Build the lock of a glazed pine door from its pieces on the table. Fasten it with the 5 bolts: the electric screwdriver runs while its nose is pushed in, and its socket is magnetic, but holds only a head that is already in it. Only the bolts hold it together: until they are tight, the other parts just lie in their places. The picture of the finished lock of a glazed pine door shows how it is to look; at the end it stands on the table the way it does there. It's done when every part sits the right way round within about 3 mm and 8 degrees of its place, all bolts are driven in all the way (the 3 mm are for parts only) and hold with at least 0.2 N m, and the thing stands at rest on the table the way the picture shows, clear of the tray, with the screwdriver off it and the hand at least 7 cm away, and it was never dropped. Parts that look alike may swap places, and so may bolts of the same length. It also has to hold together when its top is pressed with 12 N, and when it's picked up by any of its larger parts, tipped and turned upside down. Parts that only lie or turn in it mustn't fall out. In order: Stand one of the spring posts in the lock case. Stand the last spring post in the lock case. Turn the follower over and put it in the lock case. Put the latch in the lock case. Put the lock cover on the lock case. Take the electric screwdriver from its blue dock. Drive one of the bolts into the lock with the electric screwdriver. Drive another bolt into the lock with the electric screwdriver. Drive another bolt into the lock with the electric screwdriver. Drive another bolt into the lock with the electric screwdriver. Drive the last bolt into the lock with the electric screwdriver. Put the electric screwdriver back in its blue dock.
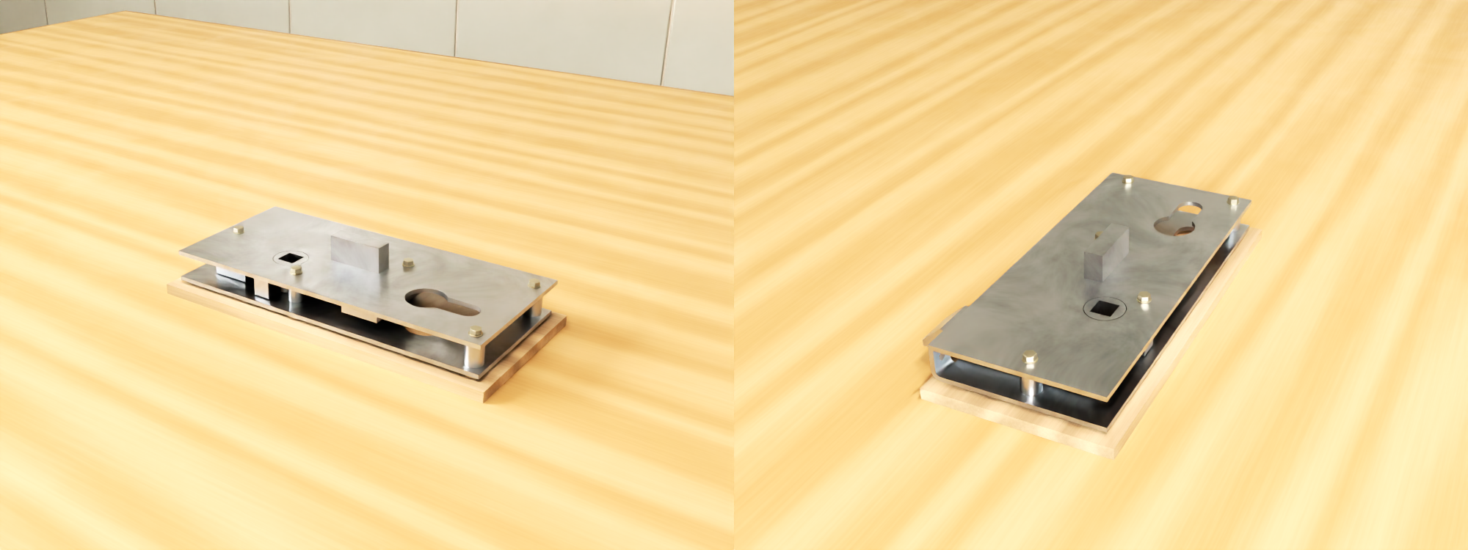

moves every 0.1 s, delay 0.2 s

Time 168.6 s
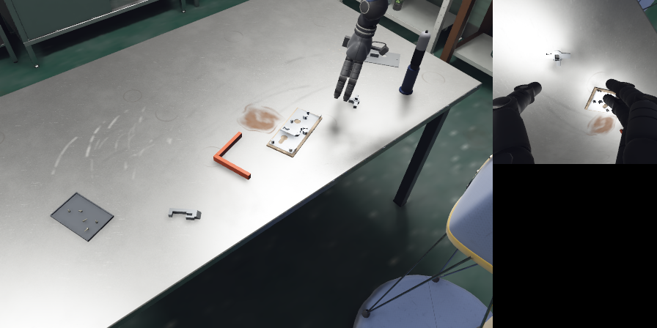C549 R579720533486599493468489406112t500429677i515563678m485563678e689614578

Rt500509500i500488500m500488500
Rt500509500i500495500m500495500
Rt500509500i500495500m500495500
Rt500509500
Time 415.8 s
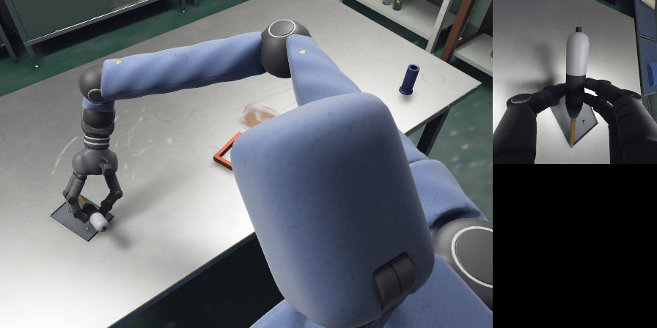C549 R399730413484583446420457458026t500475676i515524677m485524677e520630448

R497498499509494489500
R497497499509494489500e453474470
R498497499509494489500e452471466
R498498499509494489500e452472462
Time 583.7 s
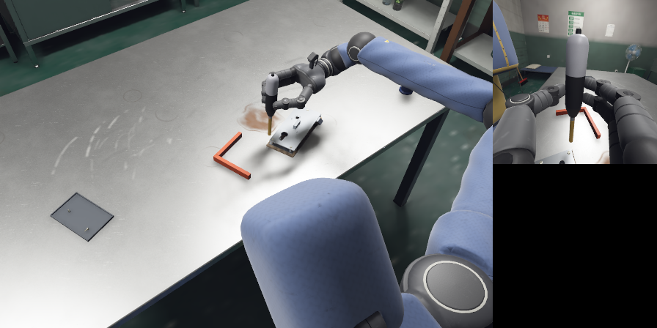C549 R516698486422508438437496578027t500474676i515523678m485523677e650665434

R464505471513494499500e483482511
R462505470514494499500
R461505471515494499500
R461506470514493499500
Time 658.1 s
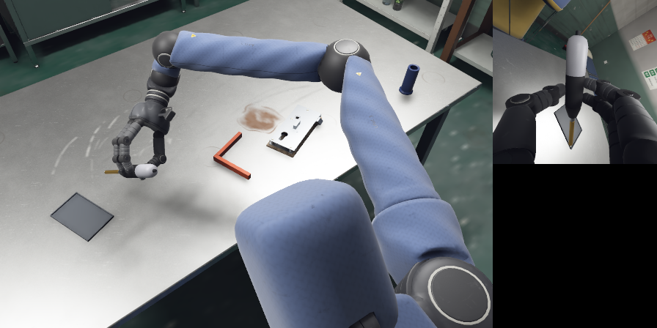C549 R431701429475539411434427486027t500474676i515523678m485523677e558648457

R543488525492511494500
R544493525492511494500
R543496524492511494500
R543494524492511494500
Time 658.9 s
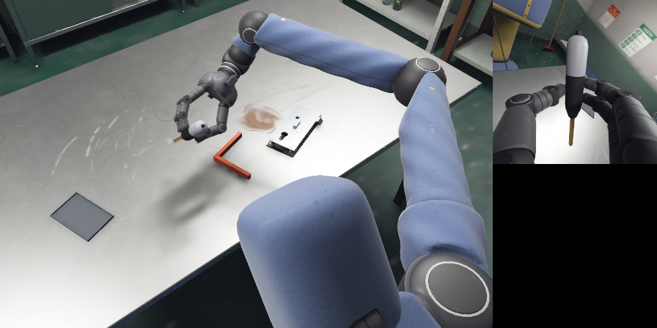C549 R467691451452527417423441525026t500474676i515523678m485523677e603659454

R543501525489510495500
R542501525490510495500
R544502524490510495500e534500486
R543501523490509495500
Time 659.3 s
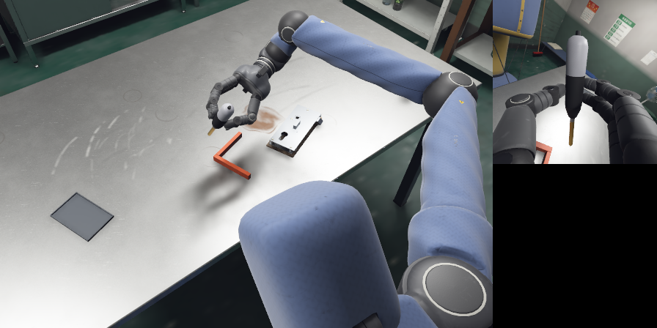C549 R483691462442521421424451543026t500474676i515523678m485523677e621665449

R543501523489509495500
R542502523489509496500e526505487
R542502524488509497500
R543502524488509497500e521500488
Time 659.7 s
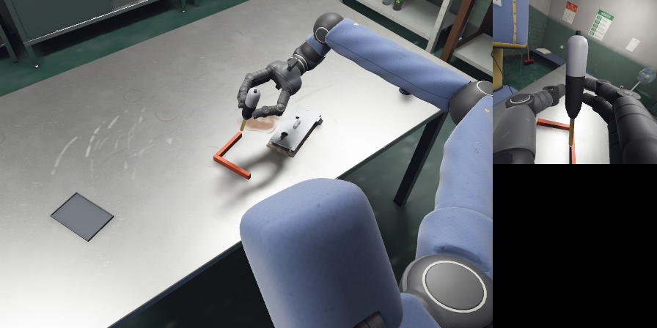C549 R504692475431514429429467562026t500474676i515523678m485523677e635667443

R542501523488509497500
R540502520489508497500e517494490
R536504518489507497500
R531501517491506498500
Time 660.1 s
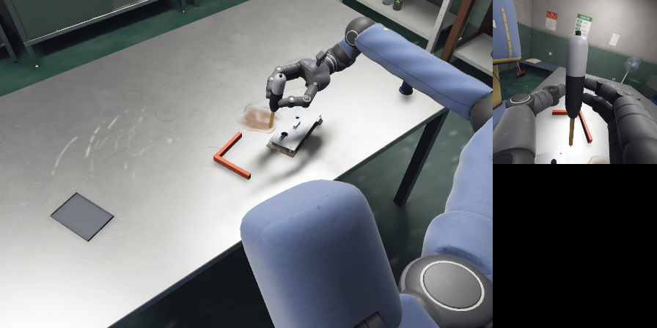C549 R523694487422505437438483576026t500474676i515523678m485523677e646669437

R526501514492505498500
R520502511494504498500
R511507505496503499500
R503508500
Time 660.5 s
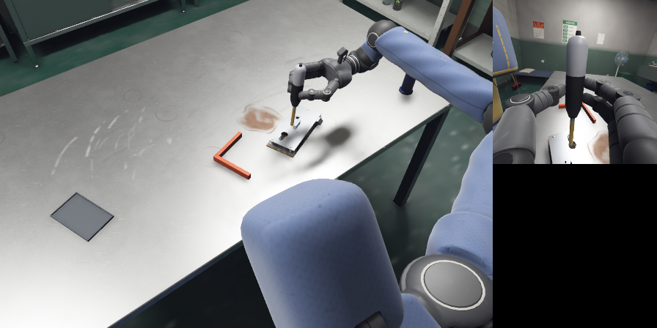C549 R538696496417500445445496583026t500474676i515523678m485523677e651668433

R500505498
hold
hold
R498497497
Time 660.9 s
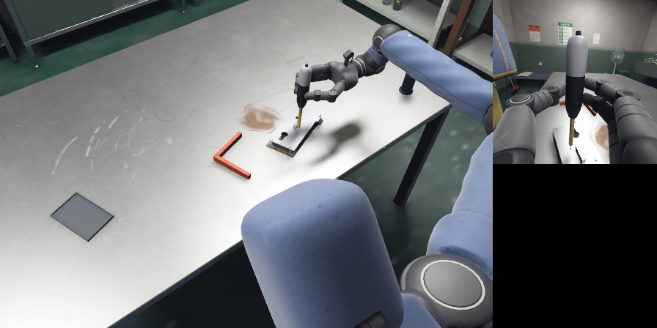C549 R541699498415499447447500585026t500474676i515523678m485523677e652669433

hold
hold
hold
hold
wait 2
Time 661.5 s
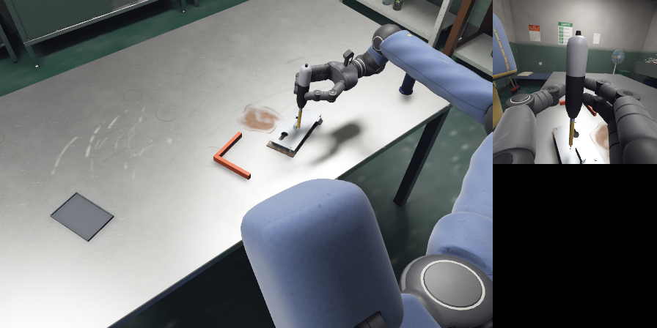C549 R541699498415499447447500585026t500474676i515523678m485523677e651668433

hold
hold
hold
hold
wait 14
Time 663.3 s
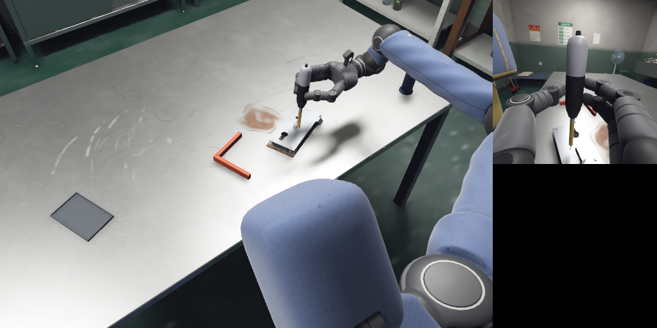C549 R541699498415499447447500585026t500474676i515523678m485523677e651668433

hold
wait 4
R498498497m500478492
R497500497
R497501496
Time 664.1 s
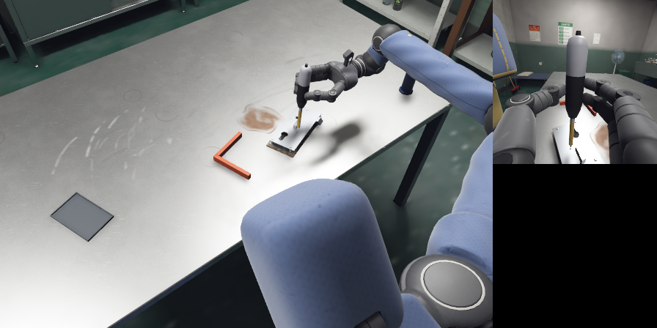C549 R541699498415499447447500585026t500474676i515523678m485523677e651668433

R498502497
R498502497
R498502498
R499501498
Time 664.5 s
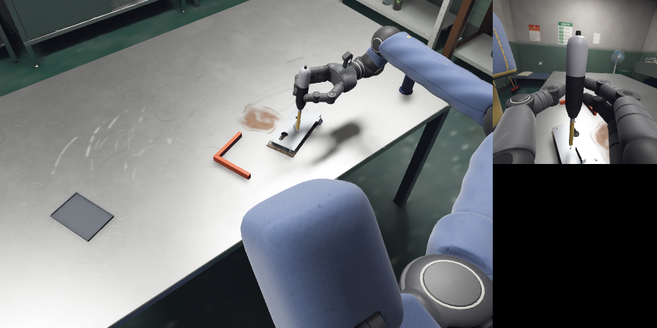C549 R541700498415499447447500585026t500474676i515523678m485523678e651669433

R499500497
R499500497
R498500497
R498500497
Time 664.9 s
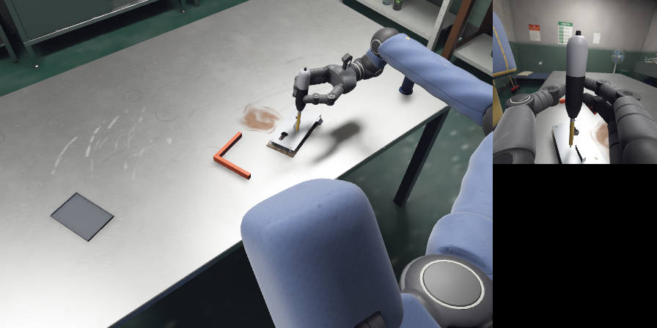C549 R541702498415499447447500585026t500474676i515523678m485523678e651670433

R498500497
R499500498
R499500498
R499500498
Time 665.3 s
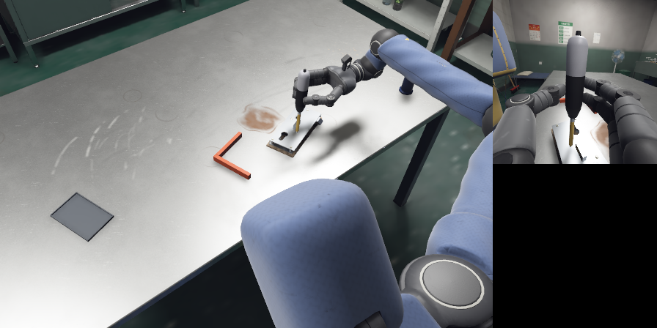C549 R540703498415499447447500585026t500474676i515523678m485523678e651670433

R499497497
hold
hold
hold
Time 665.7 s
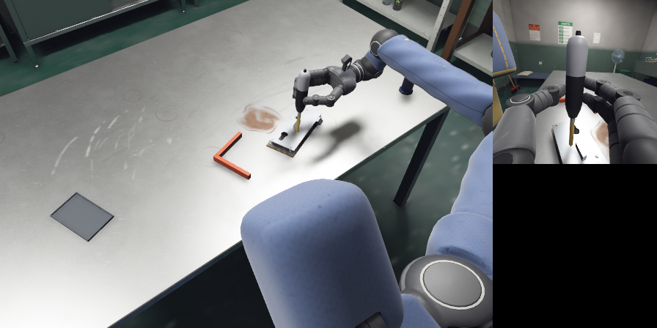C549 R541703498415499447447500585026t500474676i515523678m485523678e651670433

hold
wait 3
R498499498
R498500498
R498500497
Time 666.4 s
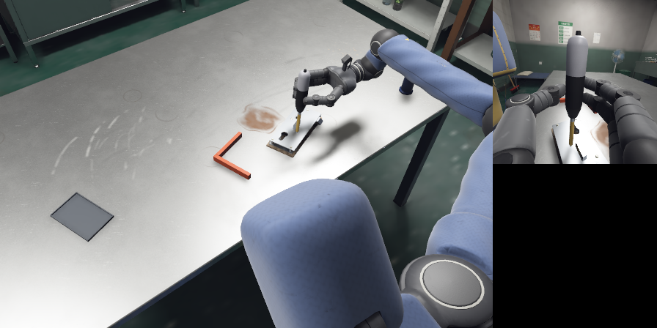C549 R541703498415499447447500585026t500474676i515523678m485523678e651670433

R498501496
hold
R499501497
R500501497
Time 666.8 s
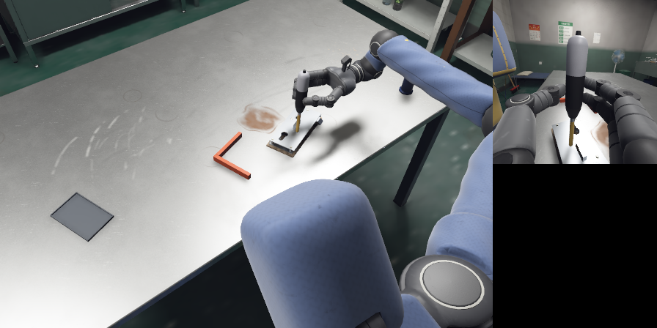C549 R540704497415499447447500585026t500474676i515523678m485523678e651670433

R501501498
R500500500
R499500500m500477491
R497501499
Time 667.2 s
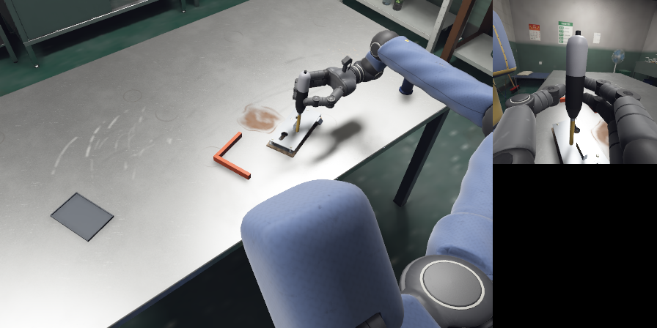C549 R541704497415499447447500585026t500474676i515523678m485523678e651670433

R497501498
R497500497
R499500496
hold
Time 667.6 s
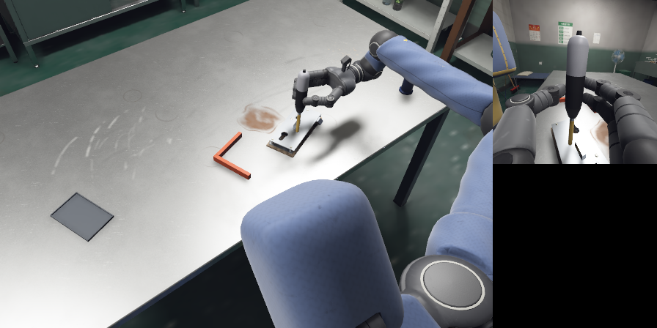C549 R540704498415498447447500585026t500474676i515523678m485523678e650670434

hold
hold
hold
hold
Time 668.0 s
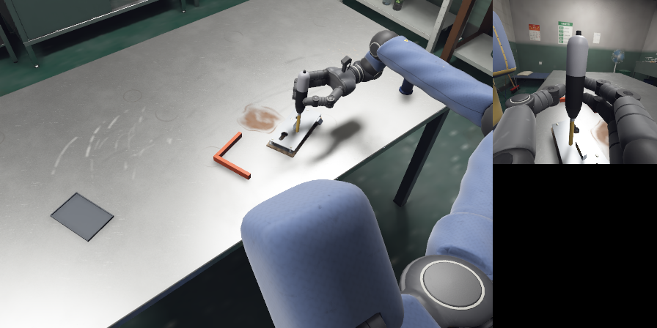C549 R540704498415499447447500585026t500474676i515523678m485523677e650670434

hold
hold
R499501497
hold
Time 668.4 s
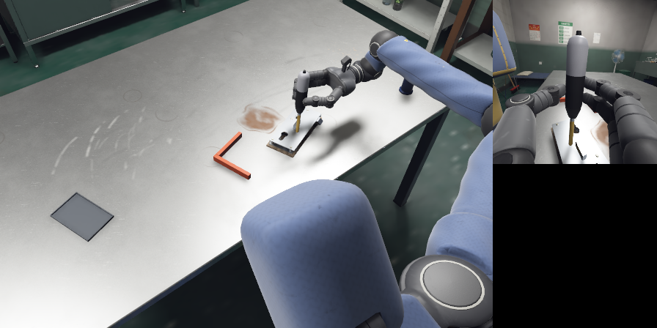C549 R540704498415499447447500585026t500474676i515523678m485523677e650670434

hold
hold
R499501498
hold
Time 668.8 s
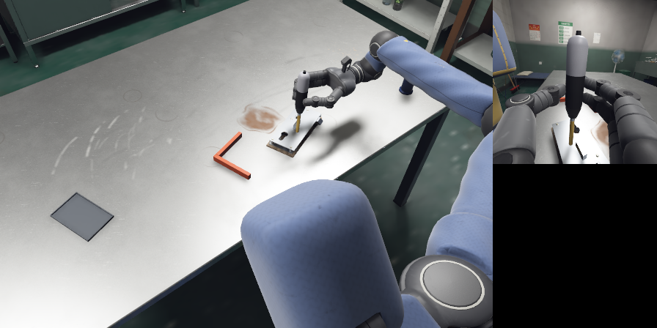C549 R540704497415499447447500585026t500474676i515523678m485523678e651670433

hold
hold
hold
hold
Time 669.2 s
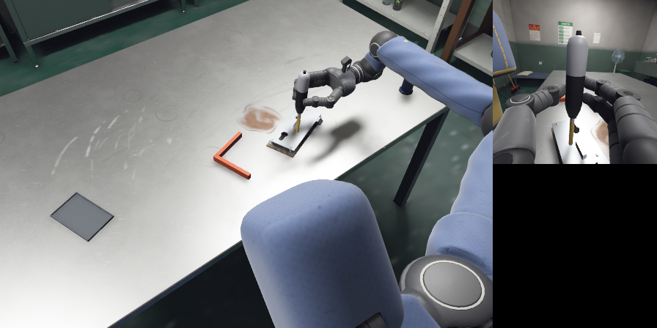C549 R540704498415499447447500585026t500474676i515523678m485523678e650670434

hold
hold
hold
hold
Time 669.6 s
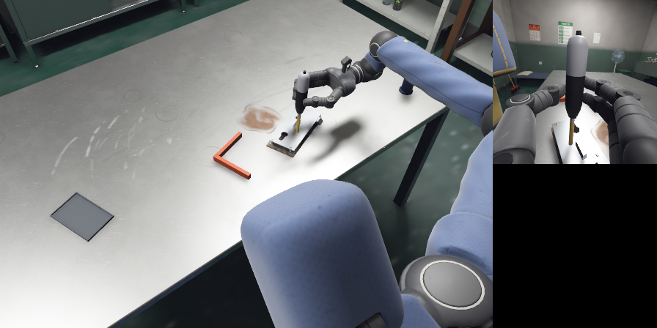C549 R540704498415499447447500585026t500474676i515523678m485523678e650670434

hold
R499501498
hold
hold
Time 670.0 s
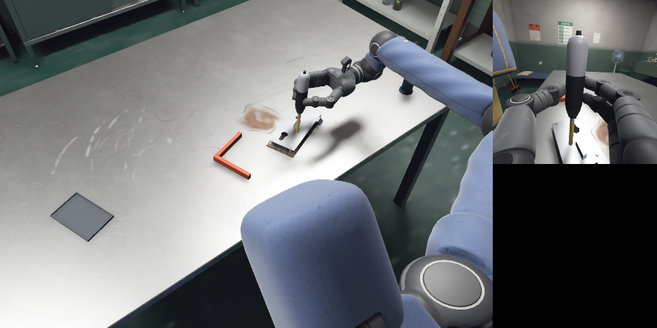C549 R540704498415499447447500585026t500474676i515523678m485523677e650670434

hold
hold
hold
hold
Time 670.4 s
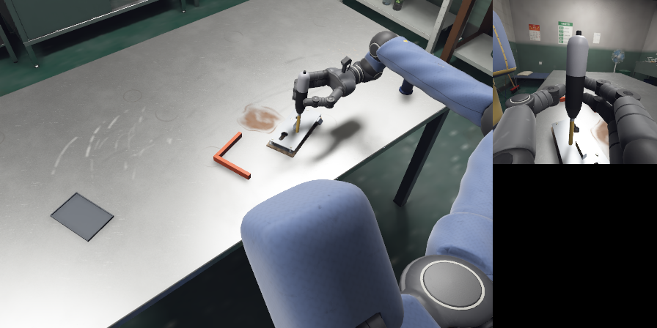C549 R541705498415498447447500585026t500474676i515523678m485523678e650670434

Rt500526489i500475490m500475490
hold
R499501498
hold
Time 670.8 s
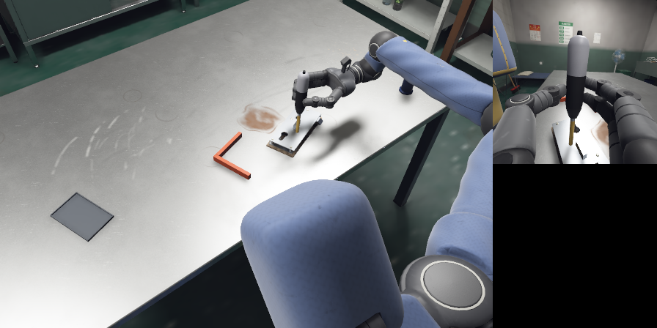C549 R540705498416499446446500584026t500476675i515524678m485524678e650670434

hold
hold
hold
hold
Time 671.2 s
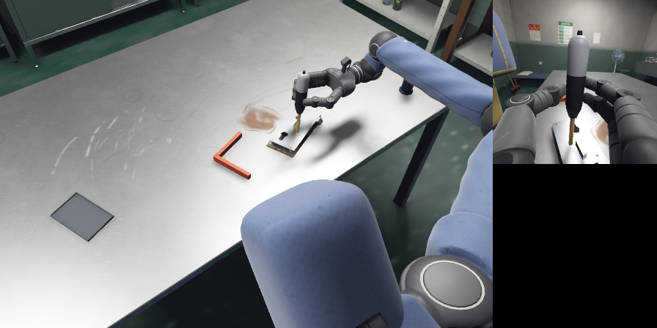C549 R540705498415499447447500585026t500475675i515524678m485524678e650670434

hold
R499499498
R499489497
R499479497
R499476497e505493498
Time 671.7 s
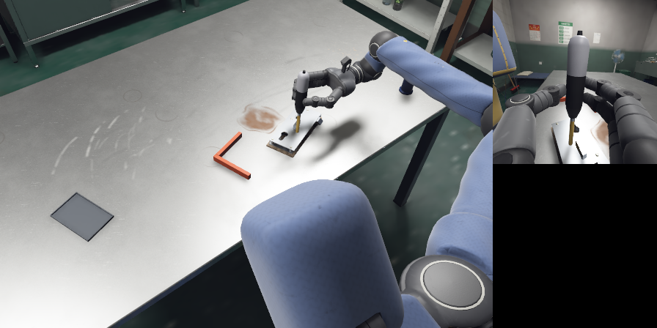C549 R540704498415499447447500585026t500475675i515524678m485524678e650670434

R498480497
hold
R499496498
R499498498
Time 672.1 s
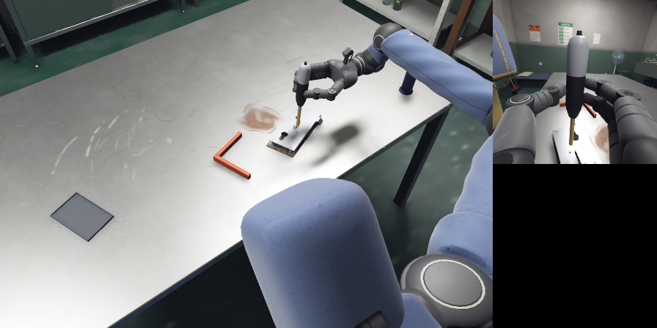C549 R540696497415499447447500585026t500475675i515524678m485524678e652669432

hold
hold
hold
hold
hold
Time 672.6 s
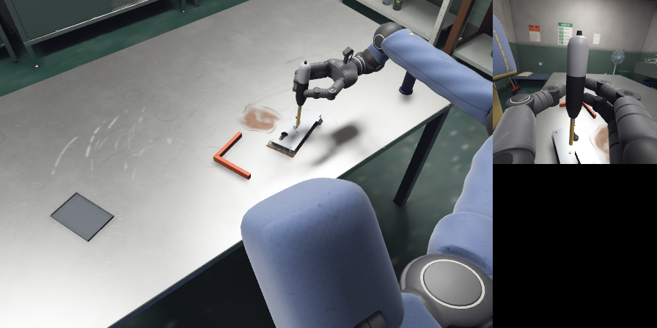C549 R540696498415499447447500585026t500475675i515524678m485524678e652669432

hold
hold
hold
hold
Rm500475490
hold
hold
hold
hold
hold
hold
hold
Rt500526489
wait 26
Rm500475489
hold
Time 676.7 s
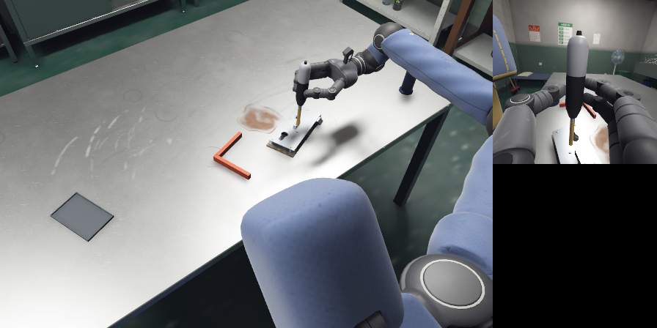C549 R540697498415499447447500585026t500475675i515524678m485524678e652669432

hold
Rm500476490
Rt500527489
hold
hold
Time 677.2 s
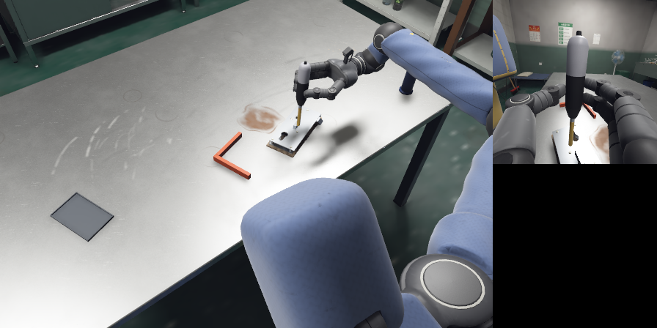C549 R540697498415499447447500585026t500475676i515523678m485523677e652669432

hold
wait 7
R501497499
R509496503500502500500
R517494507500505500500
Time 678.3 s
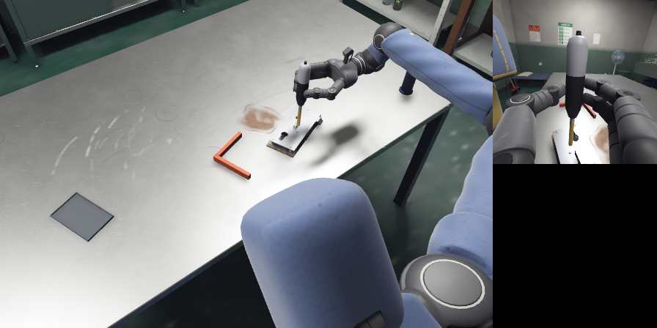C549 R540697498415499447447500585027t500474676i515523678m485523677e652669432

R525492511500507500500
R530492514500507500500
R534490516500508500500
R537489517500510500500
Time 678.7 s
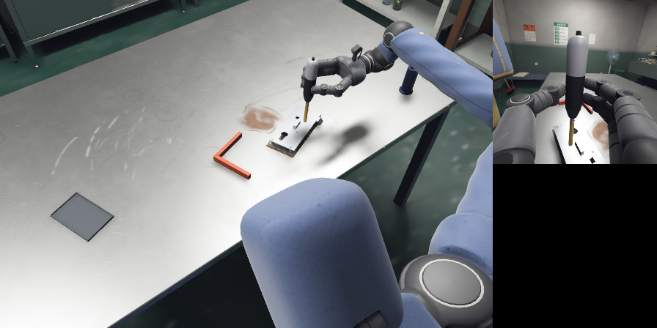C549 R548695502412499452452500588026t500474676i515523678m485523677e656669430

R540490518500510500500e516501487
R540490518500510500500
R540489518500510500500
R539489518500510500500
